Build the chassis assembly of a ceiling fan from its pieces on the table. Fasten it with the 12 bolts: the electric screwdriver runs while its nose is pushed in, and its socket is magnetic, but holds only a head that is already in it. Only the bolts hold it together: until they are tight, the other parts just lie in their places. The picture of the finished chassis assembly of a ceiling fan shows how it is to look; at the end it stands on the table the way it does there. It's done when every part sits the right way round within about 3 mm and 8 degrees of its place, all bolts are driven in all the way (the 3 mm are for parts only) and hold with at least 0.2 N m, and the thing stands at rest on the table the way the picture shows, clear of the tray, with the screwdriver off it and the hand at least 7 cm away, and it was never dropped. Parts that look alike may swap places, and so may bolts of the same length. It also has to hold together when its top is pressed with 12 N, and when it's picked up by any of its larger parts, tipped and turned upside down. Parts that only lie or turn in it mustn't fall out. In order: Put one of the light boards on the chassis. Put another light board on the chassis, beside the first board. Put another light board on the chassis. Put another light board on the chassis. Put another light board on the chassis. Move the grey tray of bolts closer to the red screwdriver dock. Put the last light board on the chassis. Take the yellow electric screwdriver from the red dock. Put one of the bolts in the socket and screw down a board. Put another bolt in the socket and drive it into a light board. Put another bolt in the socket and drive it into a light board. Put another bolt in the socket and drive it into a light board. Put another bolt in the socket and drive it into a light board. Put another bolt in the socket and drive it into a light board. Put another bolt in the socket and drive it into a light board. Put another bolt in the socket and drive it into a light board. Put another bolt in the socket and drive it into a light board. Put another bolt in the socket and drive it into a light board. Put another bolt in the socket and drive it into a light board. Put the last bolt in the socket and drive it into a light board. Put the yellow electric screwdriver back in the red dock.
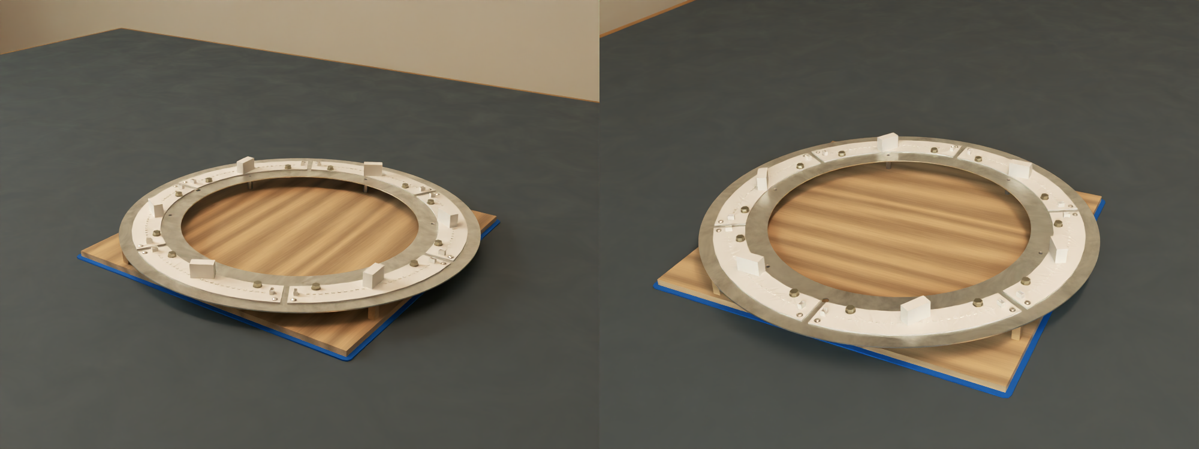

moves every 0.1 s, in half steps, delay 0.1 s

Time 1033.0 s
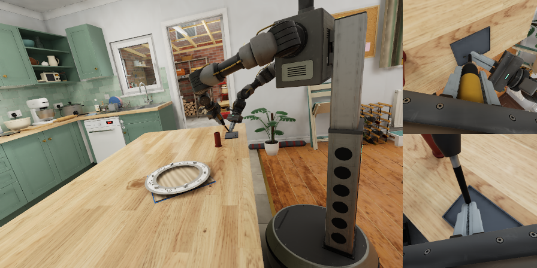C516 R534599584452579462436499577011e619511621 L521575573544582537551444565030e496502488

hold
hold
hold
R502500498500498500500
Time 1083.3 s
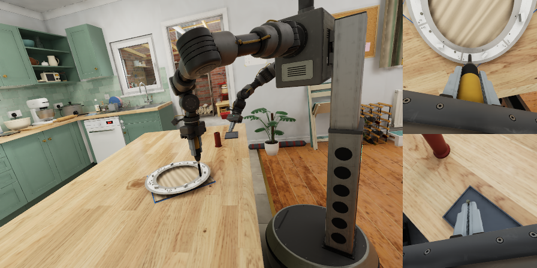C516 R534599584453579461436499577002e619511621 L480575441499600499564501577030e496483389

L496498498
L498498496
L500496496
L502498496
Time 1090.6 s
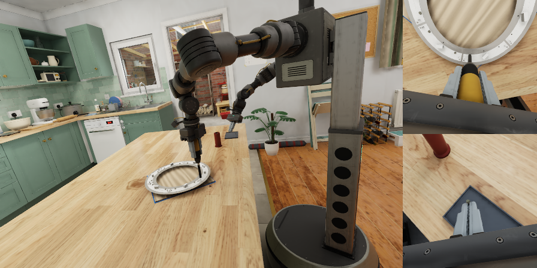C516 R534599584453579461436499577002e619511621 L480577441500600499564501577030e496483389

L504470508
L515462527504500498500e496484506
L530466547504500496500
L541478570504500494500
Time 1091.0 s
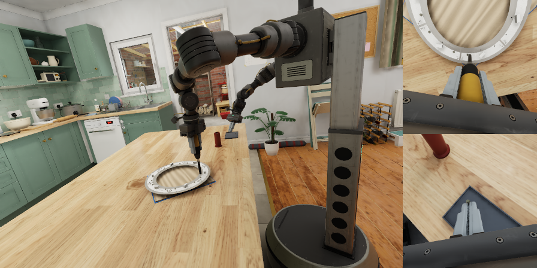C516 R534599584453579461436500577002e619510621 L481572443500600501564499577030e496482389

L546490588506500492500
L548494596506500490500e463504569
L550494594506500490500
L550494594508500490500
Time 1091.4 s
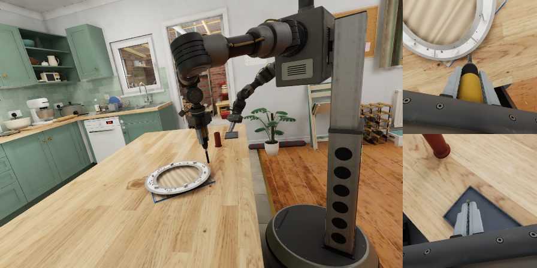C516 R534599584453579461436499577002e619510621 L490569461505600505564493577030e489482401

L548496596510500490500
L546496596510500488500
L548494596508500488500e481508577
L548494600508500488500
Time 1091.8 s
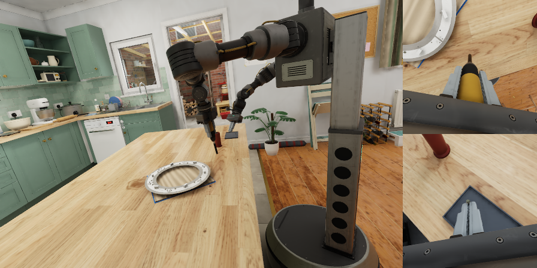C516 R534599584453579461436499577002e619511621 L501569482513599511563483576030e484485417

L546494600510500490500
L544498600510500488500
L540500600510500488500e495514576
L540502598510500488500
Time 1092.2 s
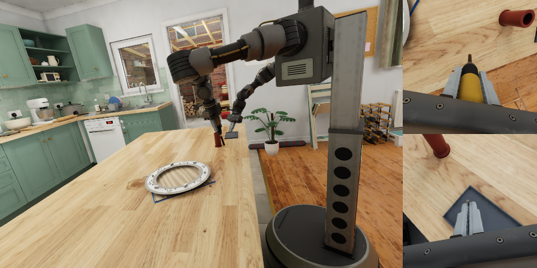C516 R534599584453579461436500577002e619510621 L511568504521596518561473574030e481488435

L540498600510500488500
L536496600510500490500
L534498601510500490500
L526496605510500488500
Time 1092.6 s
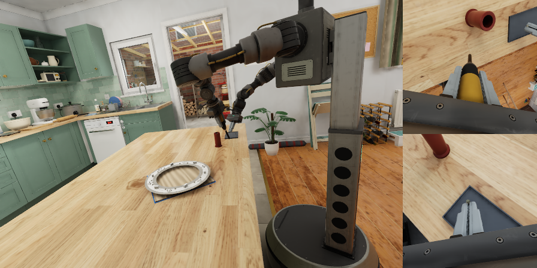C516 R534599584453579461436499577002e619511621 L519569526529593524559463572030e482492452

L516494607510500488500
L502494604510500490500
L490496602510500490500
L482498597510498490500e523500567
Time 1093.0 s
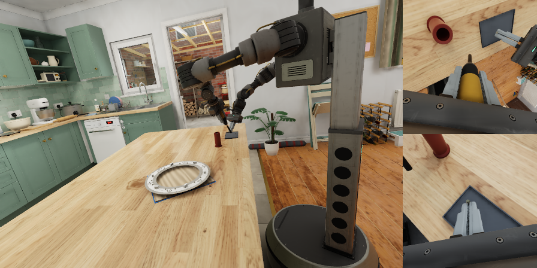C516 R534599584453579461436499577002e619511621 L523568549537588530555453569030e486495468

L480502587508498492500
L485506569506500494500
L494514550506500496500
L501516528
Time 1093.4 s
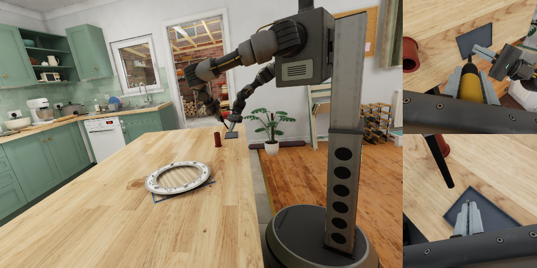C516 R534599584453579461436499577002e619511621 L519569569543583536551445566030e492496485

L504514510
L502508502
L502502500
hold
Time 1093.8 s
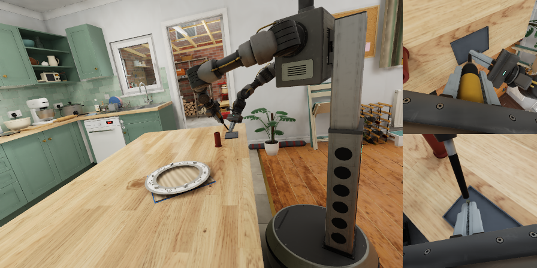C516 R534599584453579461436499577002e619511621 L520572572543582537551444565030e494498487

hold
hold
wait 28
L500502500
L502506502
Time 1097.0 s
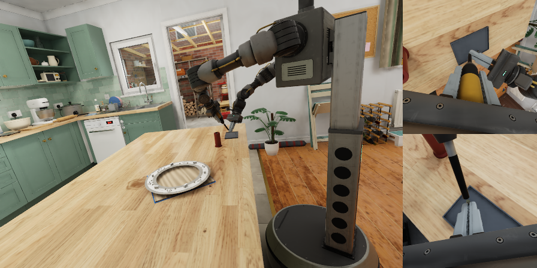C516 R534599584453579461436499577002e619511621 L520572572543582537551444565030e494498487

L506508504
L506508504
L502506502
L500504502502500498500
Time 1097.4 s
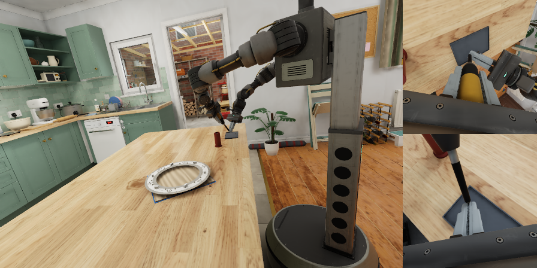C516 R534599584453579461436499577002e619511621 L521574573543582537551444565030e495499488

L502504502
L504506502
L506506504
R498494498498500502500 L506508504
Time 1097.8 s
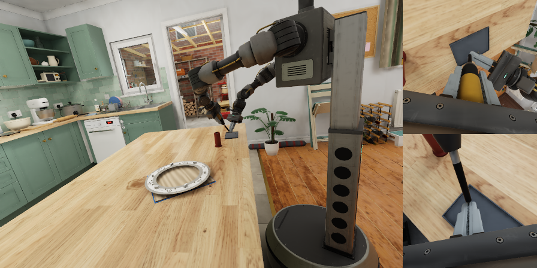C516 R534600584454580462436500577002e619511621 L521575573544582537551443565030e495500488

L506508504
L506508502
L506508502
hold
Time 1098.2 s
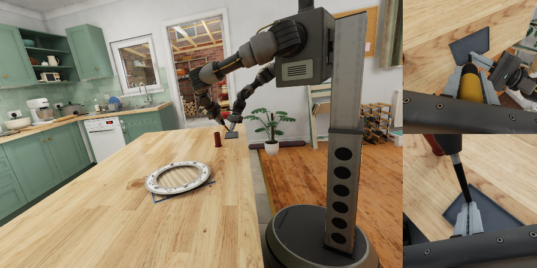C516 R535600585454580462436500577001e619511621 L521576574544581538550443565030e495500488

hold
hold
L502500500
L500498500
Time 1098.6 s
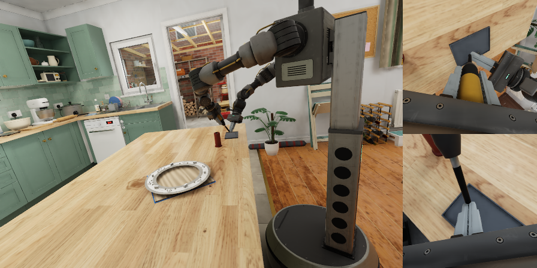C516 R535600585454580461436500577000e619511621 L521576574544582537551443565030e495501488

L500498500
hold
hold
hold
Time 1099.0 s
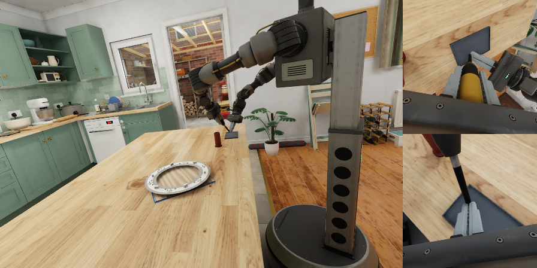C516 R534600584453580461436500577001e619511621 L521576573544582537551443565030e495500488

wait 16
L502500502
L500496500
R496496496500500502514 L498494500
R498498498500500502511
hold
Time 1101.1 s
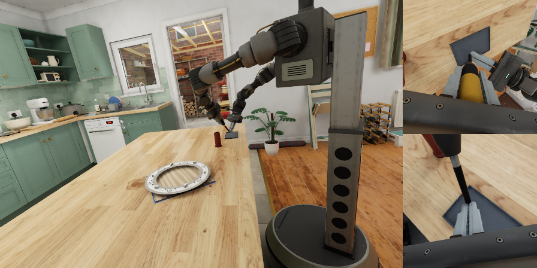C516 R534599584453579461436499577004e619511621 L521575573544582537551443565030e495500488

L502498500500500500500
hold
hold
R502500500498504496500 L498496498
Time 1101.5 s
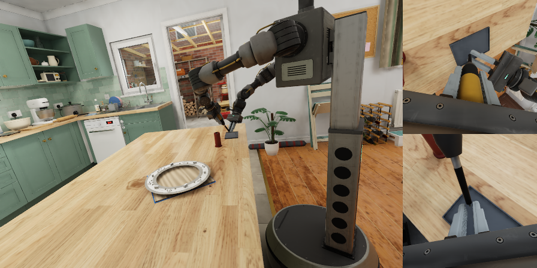C516 R534599584452579461436499577013e620511621 L521575573544582537551443565030e495500488

R504500502496512490500 L496492496
R506502504495524480500 L497488486
R512506508489544466500 L501484468498500504500
R515508513488560455500 L508484448496500506500
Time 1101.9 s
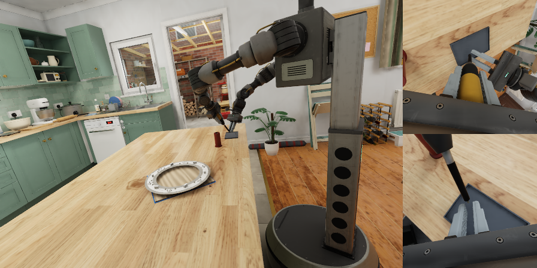C516 R535600585455582463444506582013e619510621 L520574572544582537551443565030e494500487

R519510513490570454500 L517488427492500508500
R519510513492576452500 L520494411490500510500
R521508515496580454500 L512498402490500512500
R521506515500582458500 L504498400490500512500
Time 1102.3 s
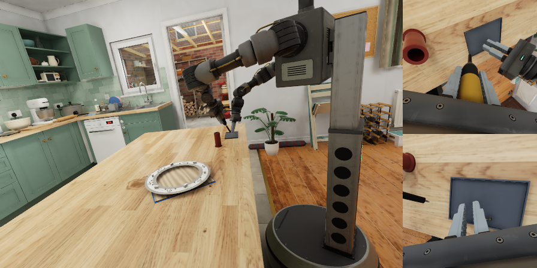C516 R539602588470592475497525597013e614511618 L523572558538587533554450568030e488498475

R521508515504584460500 L494494400490500512500
R519506515505582464500e457500472 L484492403490502510500e479474439
R519504515509580468500 L472494401490502510500
R519504513513572475500 L466496401490500510500
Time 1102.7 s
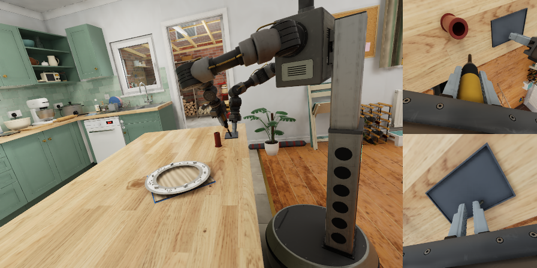C516 R543603591487599490560516578013e606511613 L522571536530592527558461571030e483495461

R516504507511554480500 L462496400492500510500
R510504504506534488500 L460496404492500510500
L458496406490500510500
R502500500502504498500 L456496408488500511500
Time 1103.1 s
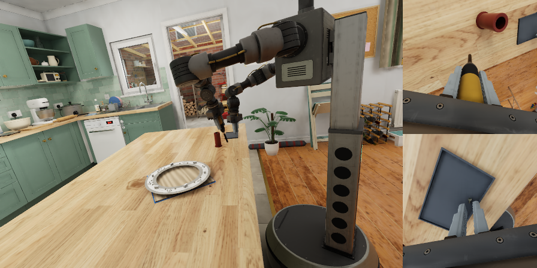C516 R546604593499600500588501548013e601512608 L514570515523595521561470573030e481491444

L454494410487500513500
R500500500 L450494410487500513500e503474438
L448496410490500512500e507470438
L444496410490500512500e509464436
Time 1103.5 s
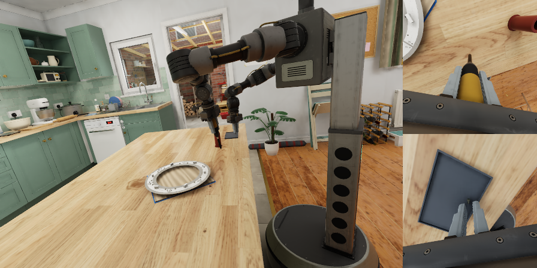C516 R547604593500600501589499546013e600513607 L504570495513598512563482575030e481486430

L442494414490500512500
L441492416490500512500
L445494420492500510500e516480443
L453502428494500508500e514476453
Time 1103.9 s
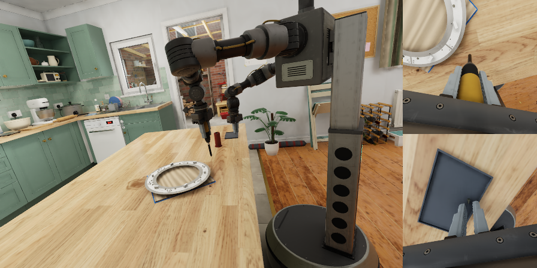C516 R546604593500600500589500546013e600512607 L491569476505600505564493576030e484481416

L462510442494500508500
L476518459
L489516482498500502500
L496514494
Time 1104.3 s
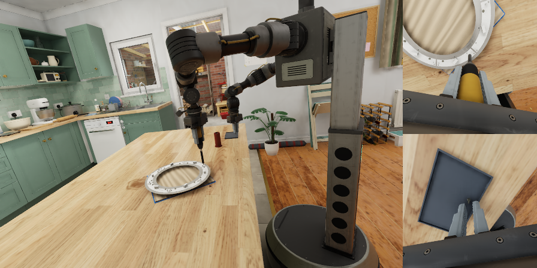C516 R546604593500600501589500546013e600512607 L483571463500600501565499576030e486478407

hold
hold
hold
hold
